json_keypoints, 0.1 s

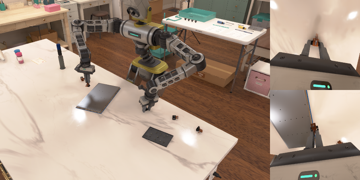R 436 -147 854, 0 0 -100, 44 -90 0, 6. L 332 302 778, -9 -25 -96, -94 33 0, 29. Base. Camera 1246 1035 1683, -62 -56 -54, -67 74 0
{"right": {"points": [436.0, -146.3, 973.7, 429.9, -134.9, 853.7, 441.3, -158.4, 853.8]}, "left": {"points": [342.9, 332.3, 893.5, 309.1, 310.6, 777.8, 355.2, 294.3, 777.8]}, "base": [0.0, 0.0, 0.000]}

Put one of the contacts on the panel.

{"right": {"points": [452.4, -112.6, 964.7, 448.3, -101.3, 844.8, 457.4, -123.0, 844.7]}, "left": {"points": [342.9, 332.4, 892.6, 311.8, 309.9, 776.9, 352.2, 295.6, 776.8]}, "base": [0.0, -0.1, 0.000]}
